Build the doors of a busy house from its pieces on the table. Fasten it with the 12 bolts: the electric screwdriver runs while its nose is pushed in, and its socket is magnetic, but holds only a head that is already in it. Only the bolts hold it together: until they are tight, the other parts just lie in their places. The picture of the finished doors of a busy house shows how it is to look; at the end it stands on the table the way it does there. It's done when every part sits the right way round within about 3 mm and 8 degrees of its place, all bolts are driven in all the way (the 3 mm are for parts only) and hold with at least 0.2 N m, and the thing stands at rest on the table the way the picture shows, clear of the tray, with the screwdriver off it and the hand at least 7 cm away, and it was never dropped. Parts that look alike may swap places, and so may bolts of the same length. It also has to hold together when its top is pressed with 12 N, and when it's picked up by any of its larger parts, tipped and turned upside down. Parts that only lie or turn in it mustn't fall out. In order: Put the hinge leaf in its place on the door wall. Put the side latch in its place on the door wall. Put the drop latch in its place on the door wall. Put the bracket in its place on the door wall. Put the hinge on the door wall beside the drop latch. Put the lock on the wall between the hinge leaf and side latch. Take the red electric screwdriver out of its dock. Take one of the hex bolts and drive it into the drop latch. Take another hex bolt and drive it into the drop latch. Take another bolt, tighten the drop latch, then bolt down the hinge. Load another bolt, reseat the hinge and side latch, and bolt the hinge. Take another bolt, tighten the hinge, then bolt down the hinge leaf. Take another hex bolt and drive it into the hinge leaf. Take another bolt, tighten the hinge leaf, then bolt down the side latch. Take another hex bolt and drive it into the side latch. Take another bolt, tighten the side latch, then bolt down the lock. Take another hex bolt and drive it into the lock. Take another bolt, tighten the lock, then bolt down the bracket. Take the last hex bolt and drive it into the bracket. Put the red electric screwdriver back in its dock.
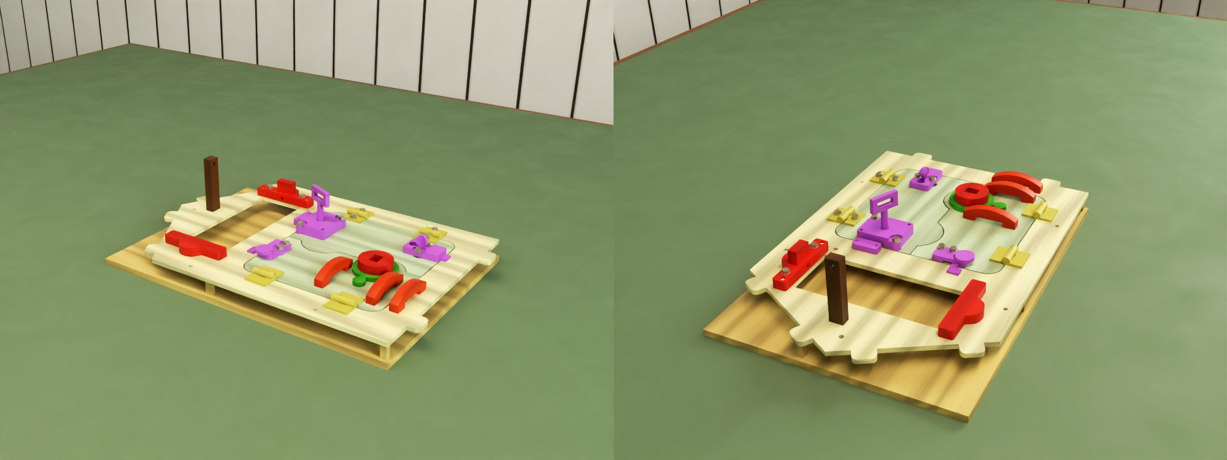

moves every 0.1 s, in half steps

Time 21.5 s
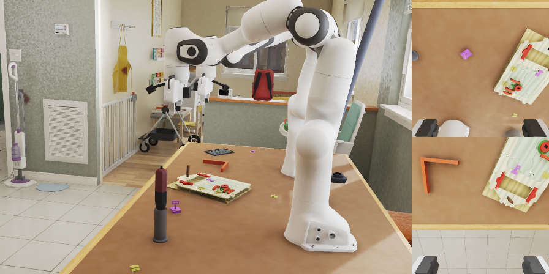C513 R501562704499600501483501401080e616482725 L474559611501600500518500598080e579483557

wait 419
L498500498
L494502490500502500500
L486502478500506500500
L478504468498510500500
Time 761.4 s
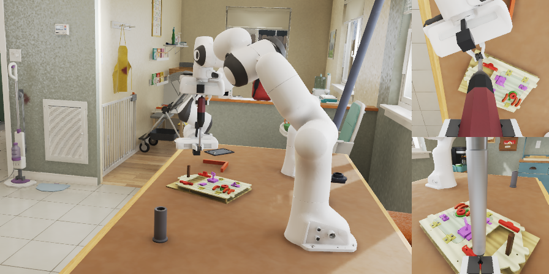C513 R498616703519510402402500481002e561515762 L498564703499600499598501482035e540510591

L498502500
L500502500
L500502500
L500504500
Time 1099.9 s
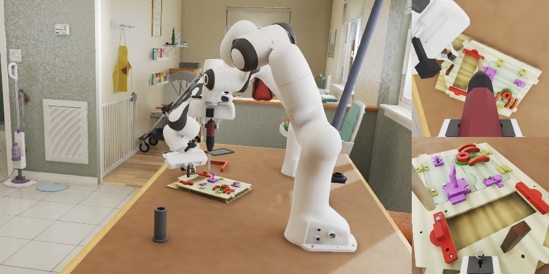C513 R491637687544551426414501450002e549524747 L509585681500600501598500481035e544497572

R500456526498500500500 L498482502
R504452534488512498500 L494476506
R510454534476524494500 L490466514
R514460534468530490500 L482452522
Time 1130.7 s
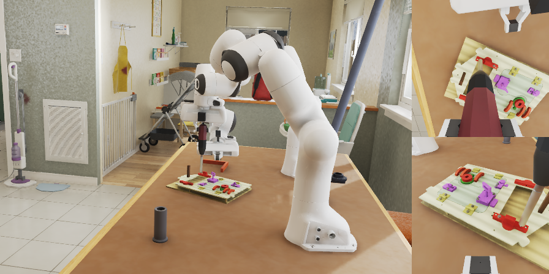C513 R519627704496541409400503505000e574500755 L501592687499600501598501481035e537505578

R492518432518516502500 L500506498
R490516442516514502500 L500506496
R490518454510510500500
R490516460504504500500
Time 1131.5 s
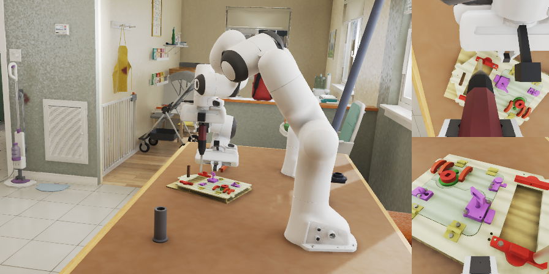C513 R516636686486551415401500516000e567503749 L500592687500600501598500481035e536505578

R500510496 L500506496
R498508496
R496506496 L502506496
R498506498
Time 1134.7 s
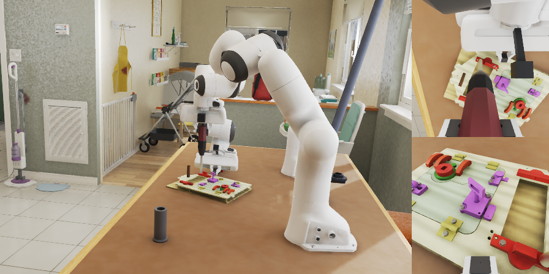C513 R516640685486550415401500516000e562508751 L500593687500600501598500481035e536505578

L502506498
hold
hold
hold
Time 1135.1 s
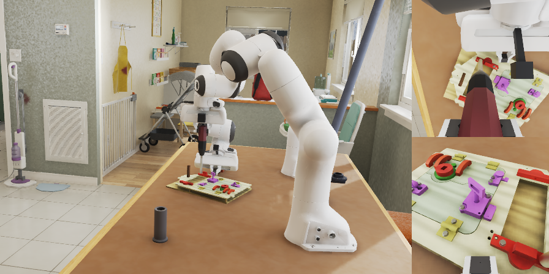C513 R516640685486550415401500516000e562508751 L500593687500600501598501482035e536505578

L500506498
hold
L502508498
hold
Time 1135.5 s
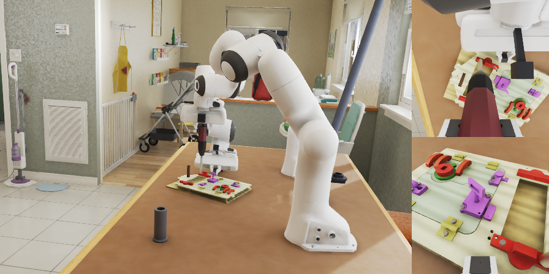C513 R516640685486550415401500516000e562508751 L501593687499600501598501481035e536505578

hold
hold
hold
L502508498e492508498
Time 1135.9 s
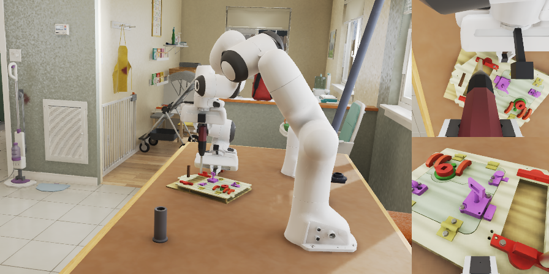C513 R516640685486550415401500516000e562508751 L501593687499600501598501481035e536505578

hold
hold
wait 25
L502506498
L500502498
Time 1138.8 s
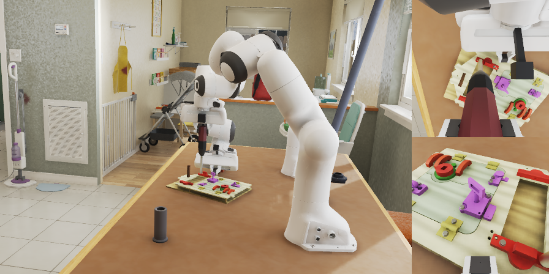C513 R516640685486550415401500516000e562508751 L501593687499600501598501481035e535506577

L500500498
L500496498
L502494498
L502490500
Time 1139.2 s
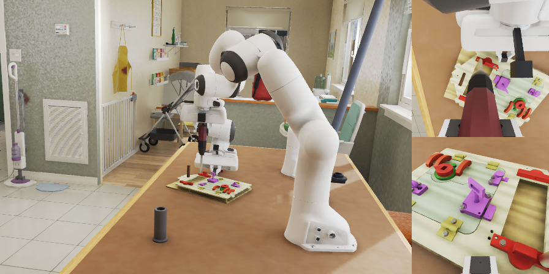C513 R516640685486550415401500516000e562508751 L501592687499600501598501481035e536506577

L502484500
L500474500
R500506500 L498466498
R500500502 L488460480
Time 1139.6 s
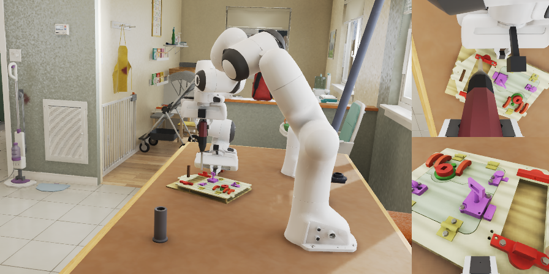C513 R516640685486550415401500516000e562508751 L501587686500600500598500481035e537504577

R502490502 L478460456
R502478508 L464470434
R504470516502500500540 L456480420
R508464530500500500540 L450488410
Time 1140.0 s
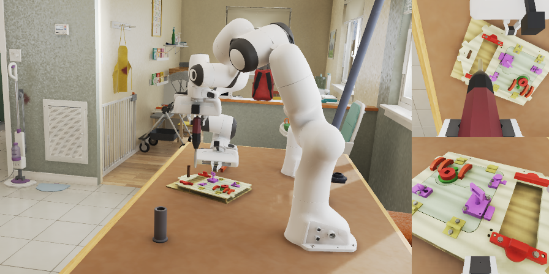C513 R516635688486551415401500516005e566504750 L492581671500600501598501481035e542498568

R512456542498498500540 L454490410
R522450560492492500540 L456490410e526478458
R532444572484482498534 L454488408
R534444584480480498500 L452488406
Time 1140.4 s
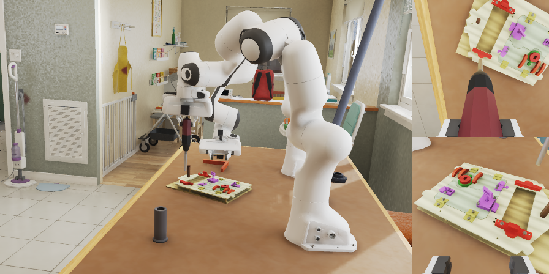C513 R521625699491546412401501510055e578496749 L484580654499600501598501481035e548492559

R528446586478480498500 L456486408
R504444582474478498500 L454488406
R476442576472478498500 L452488408
R454450558474480498500 L454488406
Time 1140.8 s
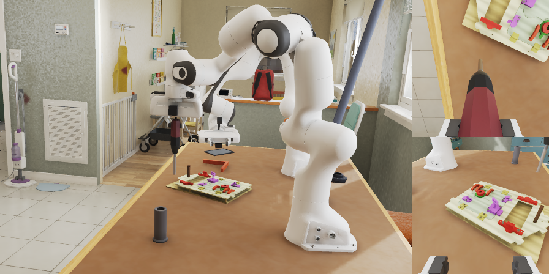C513 R522613716506531405400503495060e582495756 L474578634500600501598500481035e556488555

R440458538478484500500 L458486406
R440466522480488500500e472538546 L462484408e528490498
R446472518484492500500 L462484412
R456480514486494500500 L458484410
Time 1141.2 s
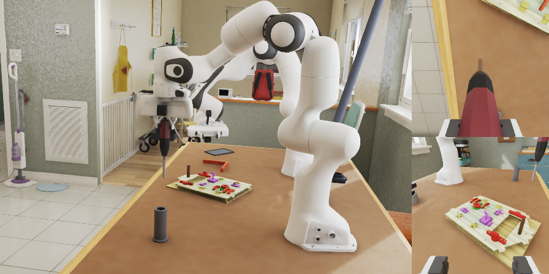C513 R509605723516517403401502485060e577503764 L464575612500600501598500481035e562486554

R462482510488496500500 L454484408
R470486506490498500500 L458484406
R476488504494498502500 L466484406
R484492504494498502500 L480486404
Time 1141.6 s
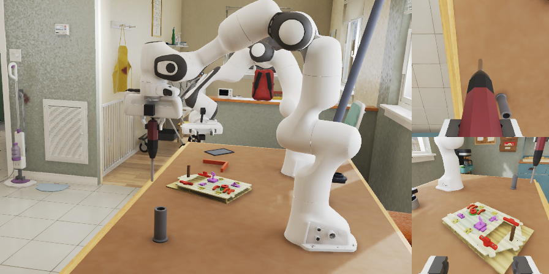C513 R503602725518511402402500482060e573507768 L456572591500600501598500481035e564486553

R488494504 L493490400
R494498502 L511492400
L523490398
L530484402
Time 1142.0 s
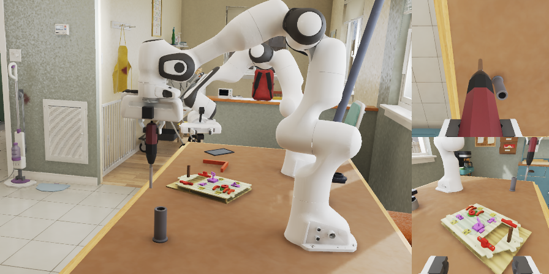C513 R502601725518510402402500482060e573508768 L459570569499600501598501481035e573485565

L532482402
L532484406e528502528
L534488410
L530492422
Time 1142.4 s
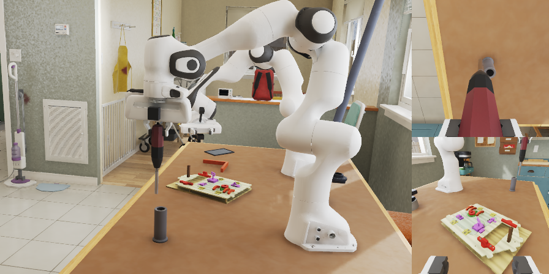C513 R502601725518510402402500482060e573508768 L465568551499600501598501481035e579485571

L524494436
L520500450
L516504458
L510512472e496500502
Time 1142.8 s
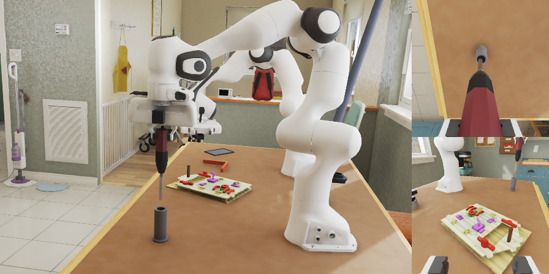C513 R502601725518510402402500482060e573508768 L470568539499600501598501481035e581485571

L504518488
L500518498
L500514500
L500506500
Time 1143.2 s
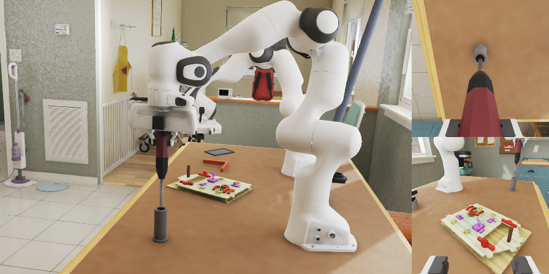C513 R502601725518510402402500482060e573508768 L470572538500600500598500481035e580485571

hold
hold
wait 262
L500502500
L498512500
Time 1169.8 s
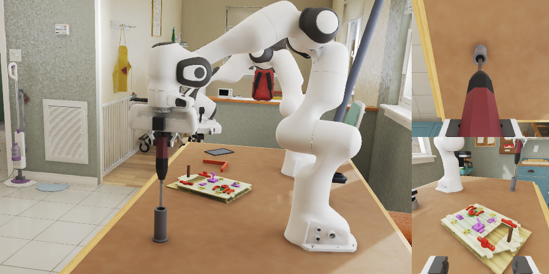C513 R502601725518510402402500482060e573508768 L470573538500600500598501481035e580485571

L498522500
L500524500
L500528502
L502538502
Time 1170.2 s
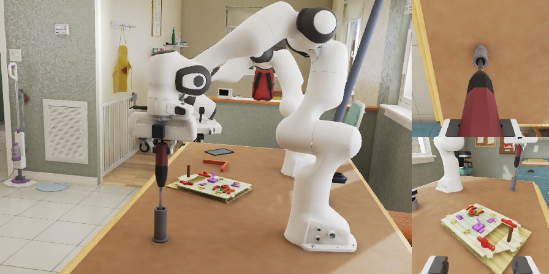C513 R502601725518510402402500482060e573508768 L470580538500600500598500481035e578484568

L504548500
L502552498
L500554500
L500546500
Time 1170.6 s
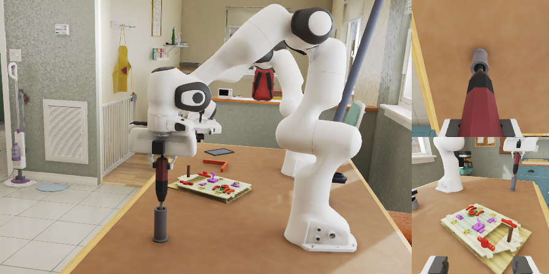C513 R502601725518510402402500482060e573508768 L470591538500600500598500481035e573484561

L500534500
L498524500
L500518500
L500514500
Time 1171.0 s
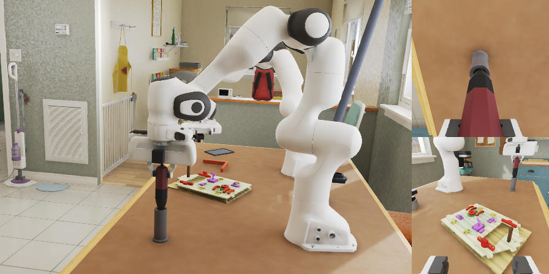C513 R502601725518510402402500482060e573508768 L470596538500600500598500481035e570484556

L500508500
L500504500
hold
L500500500
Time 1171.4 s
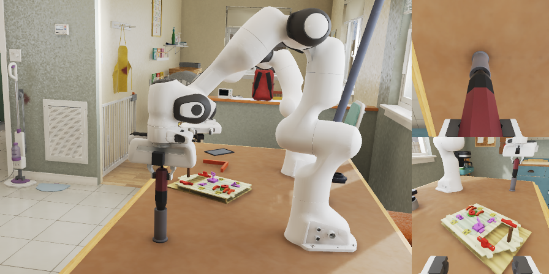C513 R502601725518510402402500482060e573508768 L470598538499600500598501481035e569484555

L500500500
L500502500
hold
hold
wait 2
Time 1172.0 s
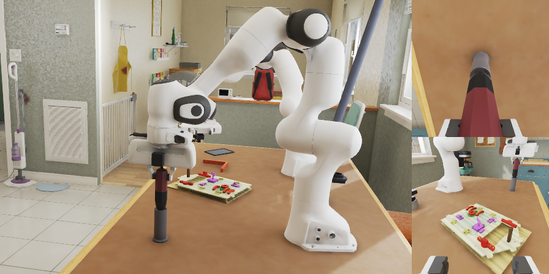C513 R502601725518510402402500482060e573508768 L470599538499600501598501481035e569484554

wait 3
L500500498500500500518
hold
hold
L500500500498500498500
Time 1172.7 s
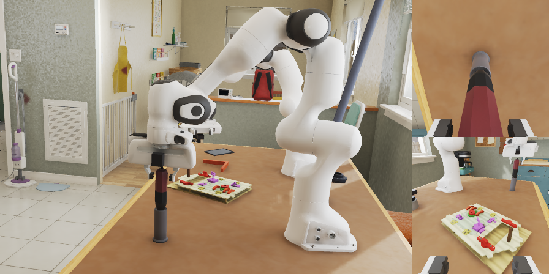C513 R502601725518510402402500482060e573508768 L470599538499600501598501481053e569484554

hold
hold
hold
L500494500
L500488500
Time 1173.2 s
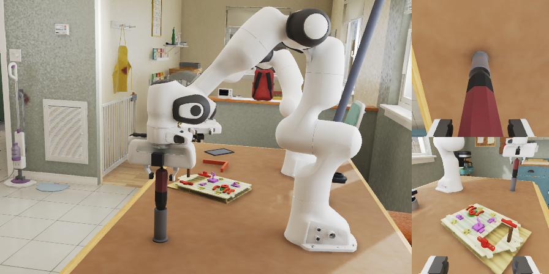C513 R502601725518510402402500482060e573508768 L470598538500600500598500481053e569484554

L500482502
L500484502e508500524
L500482502
L502478500
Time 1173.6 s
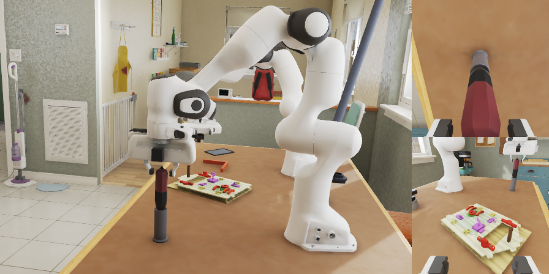C513 R502601725518510402402500482060e573508768 L470595538500600500598500481053e571484558

L500466498
L496458498
L496456498
L500462500
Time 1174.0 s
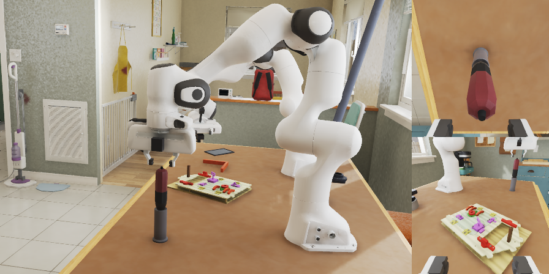C513 R502601725518510402402500482060e573508768 L469588538500600500598500481053e574484564

L502468500
L502476500
L500484498
L498488498
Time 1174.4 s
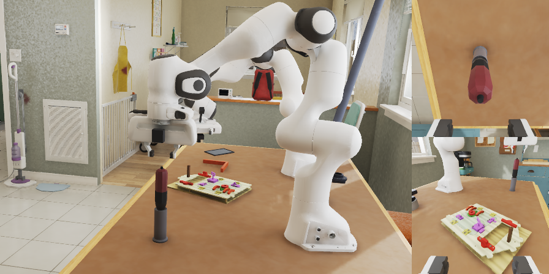C513 R502601725518510402402500482060e573508768 L470581538500600500598500481053e577484567

L500494500500500500500
L500498500
hold
hold
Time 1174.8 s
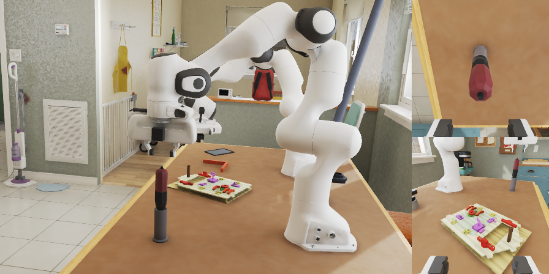C513 R502601725518510402402500482060e573508768 L470580537500600500598500481053e577484567

hold
hold
hold
hold
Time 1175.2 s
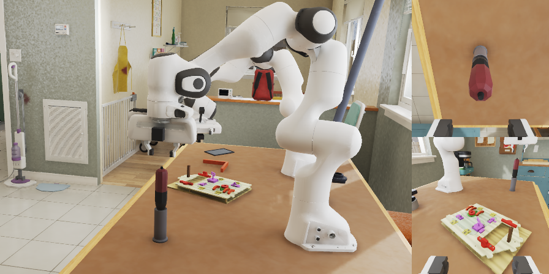C513 R502601725518510402402500482060e573508768 L470580537500600500598500481053e577484567

hold
hold
hold
hold
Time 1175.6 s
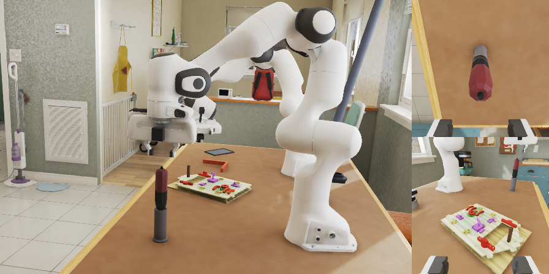C513 R502601725518510402402500482060e573508768 L470580537500600500598500481053e577484567

done
